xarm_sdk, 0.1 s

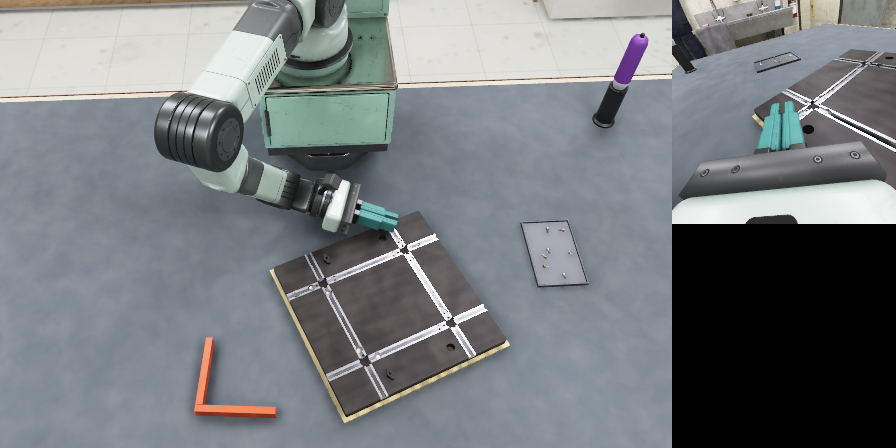R 262 111 42, 26 94 -21, 96 -26 0, 6. Camera 1001 -31 1071, -58 3 -81, 5 100 0
arm.set_servo_cartesian([262.3, 111.1, 41.7, 179.3, -77.9, 75.4])
arm.set_gripper_position(50)

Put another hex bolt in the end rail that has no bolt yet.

arm.set_servo_cartesian([262.3, 111.1, 39.7, 179.3, -77.9, 75.4])
arm.set_gripper_position(59)
